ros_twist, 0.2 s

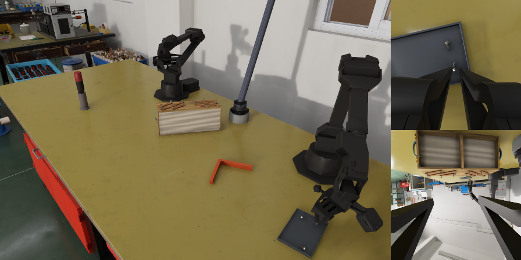R 197 -277 222, 35 88 -32, -93 37 -2, 66. L 342 599 30, -3 -21 -98, -99 12 1, 11. Camera 1002 781 664, -58 -64 -50, -74 67 1

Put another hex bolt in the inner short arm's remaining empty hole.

right_twist: {linear: {x: 0.000, y: 0.000, z: 0.000}, angular: {x: 0.00, y: 0.00, z: 0.00}}
right_gripper: {position: 0.066}
left_twist: {linear: {x: -0.003, y: -0.004, z: -0.041}, angular: {x: 0.01, y: 0.03, z: 0.47}}
left_gripper: {position: 0.011}
